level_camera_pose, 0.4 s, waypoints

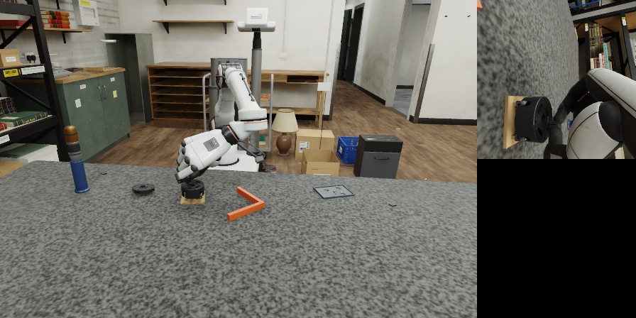R -169 426 906, -55 74 38, -64 -8 -77, 0, tips 24 51 154, 26 80 156, 9 63 89, -14 59 80, -31 60 72. Base. Camera 487, 0 36 93, 100 -1 0
R458606476445574538436492423000t500500500i500500500m500500500r500500500l500500500 B500500500

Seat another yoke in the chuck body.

R457607477459588526434491425000t502514494i503486493m500501500r500502499l501500500
